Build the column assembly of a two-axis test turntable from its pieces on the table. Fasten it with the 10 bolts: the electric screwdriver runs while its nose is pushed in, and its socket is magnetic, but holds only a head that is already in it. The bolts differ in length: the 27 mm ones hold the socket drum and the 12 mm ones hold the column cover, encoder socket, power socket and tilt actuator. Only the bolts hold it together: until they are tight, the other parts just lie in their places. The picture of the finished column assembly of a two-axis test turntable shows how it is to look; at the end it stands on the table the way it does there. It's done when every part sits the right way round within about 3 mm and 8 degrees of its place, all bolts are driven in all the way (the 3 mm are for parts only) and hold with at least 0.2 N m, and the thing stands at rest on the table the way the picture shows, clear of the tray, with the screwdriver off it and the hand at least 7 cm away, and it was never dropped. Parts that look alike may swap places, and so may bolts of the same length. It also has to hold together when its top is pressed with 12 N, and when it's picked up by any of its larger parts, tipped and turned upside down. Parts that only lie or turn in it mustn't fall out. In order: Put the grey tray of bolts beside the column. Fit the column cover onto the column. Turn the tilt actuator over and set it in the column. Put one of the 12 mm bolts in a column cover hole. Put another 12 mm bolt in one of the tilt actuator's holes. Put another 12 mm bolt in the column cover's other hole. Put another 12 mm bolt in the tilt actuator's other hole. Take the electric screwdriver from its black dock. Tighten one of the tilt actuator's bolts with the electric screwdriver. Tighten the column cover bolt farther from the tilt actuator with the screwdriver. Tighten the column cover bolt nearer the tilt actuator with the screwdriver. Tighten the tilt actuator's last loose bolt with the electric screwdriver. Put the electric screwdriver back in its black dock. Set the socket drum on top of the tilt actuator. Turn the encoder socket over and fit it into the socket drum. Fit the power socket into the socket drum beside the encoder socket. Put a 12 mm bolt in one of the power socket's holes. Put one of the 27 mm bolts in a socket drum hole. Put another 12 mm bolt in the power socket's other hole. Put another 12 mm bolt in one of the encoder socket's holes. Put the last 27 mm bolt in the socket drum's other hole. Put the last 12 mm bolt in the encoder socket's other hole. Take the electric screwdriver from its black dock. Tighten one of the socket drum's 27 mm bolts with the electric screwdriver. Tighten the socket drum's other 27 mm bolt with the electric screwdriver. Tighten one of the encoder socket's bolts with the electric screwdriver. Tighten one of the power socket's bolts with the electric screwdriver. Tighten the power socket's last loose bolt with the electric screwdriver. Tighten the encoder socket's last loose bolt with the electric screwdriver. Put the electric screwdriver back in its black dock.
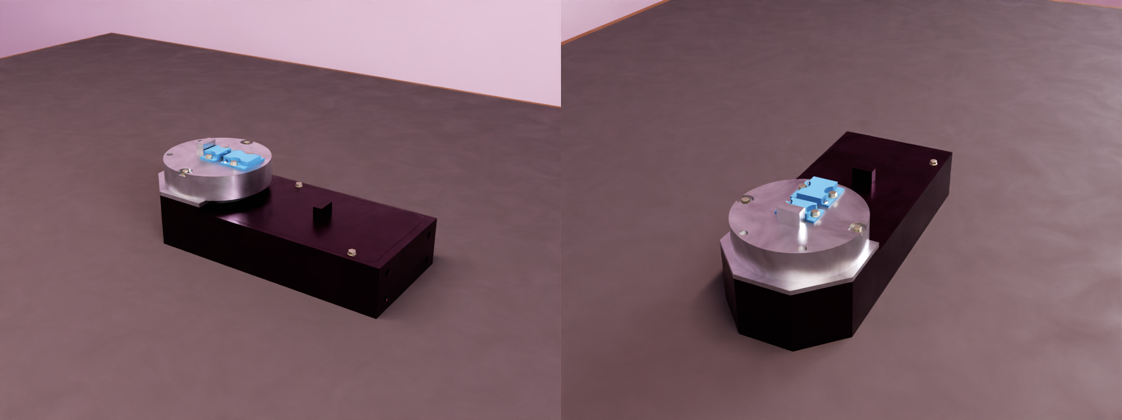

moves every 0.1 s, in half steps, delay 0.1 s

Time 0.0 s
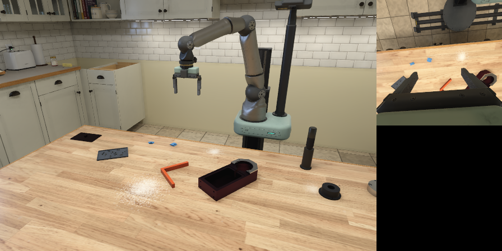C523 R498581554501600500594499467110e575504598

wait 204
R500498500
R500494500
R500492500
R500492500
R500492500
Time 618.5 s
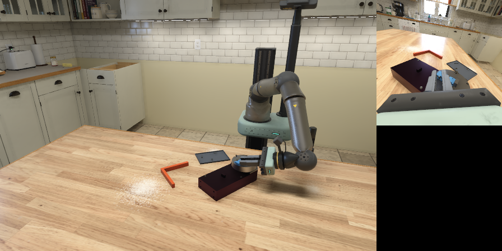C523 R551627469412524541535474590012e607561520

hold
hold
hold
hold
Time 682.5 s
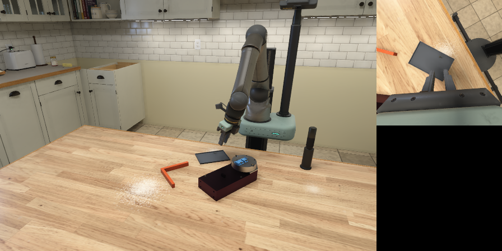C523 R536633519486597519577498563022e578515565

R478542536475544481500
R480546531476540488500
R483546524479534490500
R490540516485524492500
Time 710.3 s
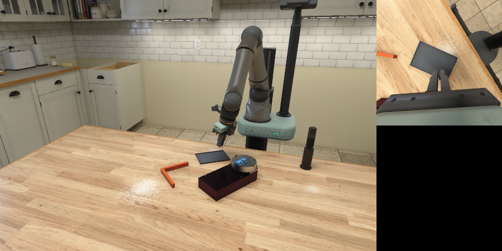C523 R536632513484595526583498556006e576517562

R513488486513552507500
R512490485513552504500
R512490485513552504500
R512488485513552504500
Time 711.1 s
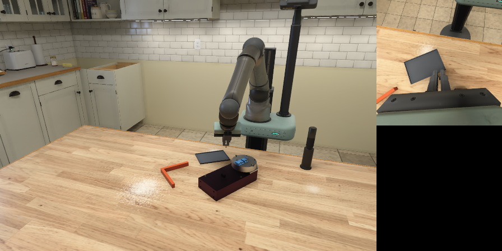C523 R543627506513586550597498478006e574530546

R511490483513554495500
R512490480512554494500
R512492480512552492500
R512492480512552492500
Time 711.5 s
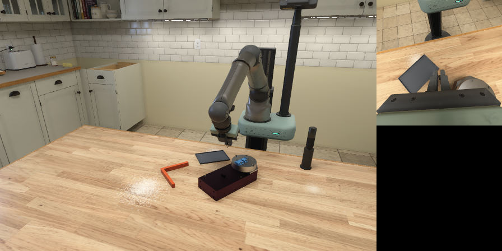C523 R545625502534581548583498444006e569537542

R511490481511552490500
R510492479508552489500
R511494478507552487500
R511494478507552487500
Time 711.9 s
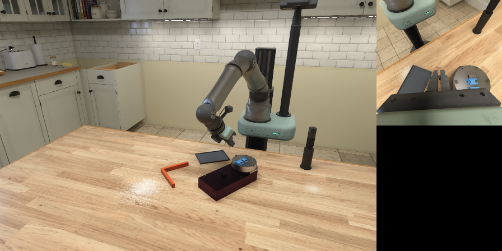C523 R548623497558574535554498416006e563541542

R510494479506554486500
R511494478504554487500
R511494478502552486500
R511494477500552487500
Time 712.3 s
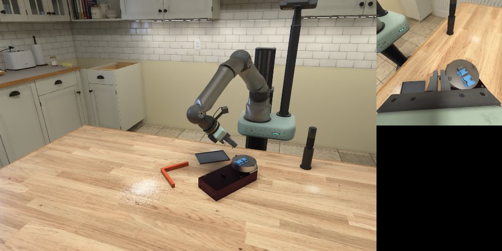C523 R550621492575565510516498401006e559540545

R509494478500552487500
R511494477497552486500
R510496475497554486500
R510496475495554487500
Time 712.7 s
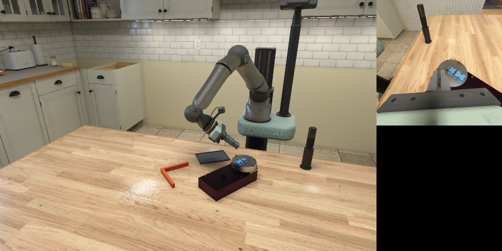C523 R552620487579556478474498403006e558535551

R511498477494552488500
R509502478492552488500
R508504476492550488500
R509506478490548489500
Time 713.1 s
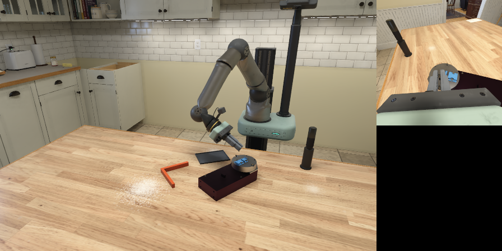C523 R554620481567546441435497424006e559528558

R507512483491542491500
R505514488495532494500
R503514492496520497500
R502512495497510499500
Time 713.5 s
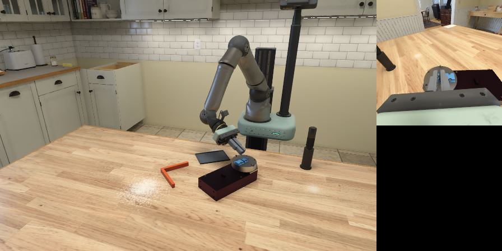C523 R555623479554541426420497440006e560526560

R501510497
R502508499
hold
R500502500
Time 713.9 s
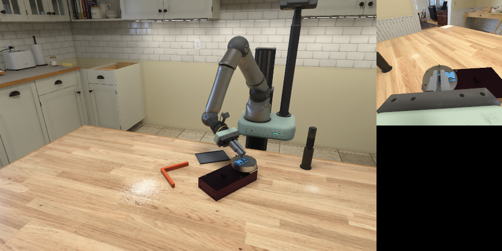C523 R556625478553540426420497441006e559527559

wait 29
R500502500
R500504500
R498506501
R498506501
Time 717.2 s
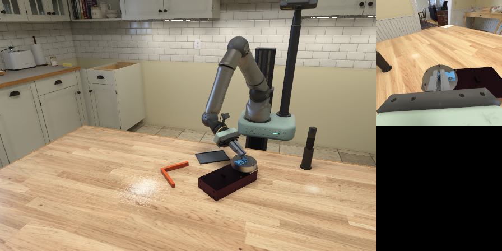C523 R555626478553540426420497441006e559528559

R500504500
R502502499
R503502496
hold
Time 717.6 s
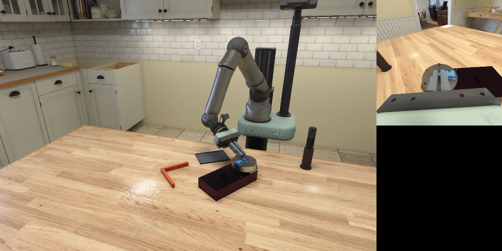C523 R555626478553540426420497441006e559528559

hold
R499502498
R499502498499502498500
R498502501496502497500
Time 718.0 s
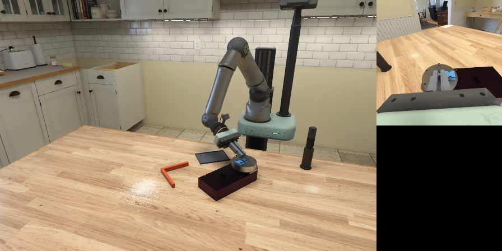C523 R555626478554540426420497441006e558528558

R498502501496500497500
R500504500495500496500
R501504502492500493500
R501504502489500492500
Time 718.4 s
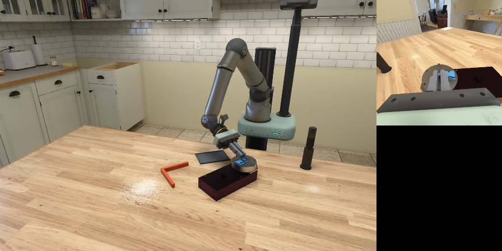C523 R555626478554535424419498441006e556530558

R499504503490500494500
R498502501491500496500
R498502501493500495500
R500502500493500495500
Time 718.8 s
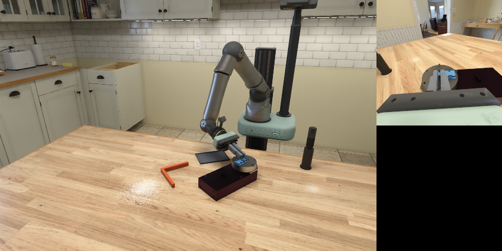C523 R555627479556526421419497441006e552534558

R500502500
hold
hold
hold
